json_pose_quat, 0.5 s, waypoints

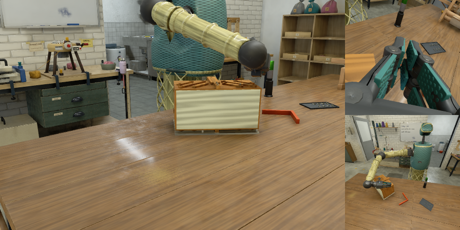R 790 -310 226, -51 81 -30, 84 54 2, 6. Base. Camera 1552 -1230 387, -79 54 -29, 56 83 -1
{"arm": {"position": [0.790, -0.310, 0.226], "rotation": [0.514, -0.381, -0.711, -0.291], "gripper": 0.006}, "base": [0.000, 0.000, 0.000]}

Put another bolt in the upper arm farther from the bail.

{"arm": {"position": [0.799, -0.373, 0.229], "rotation": [0.562, -0.377, -0.653, -0.340]}}
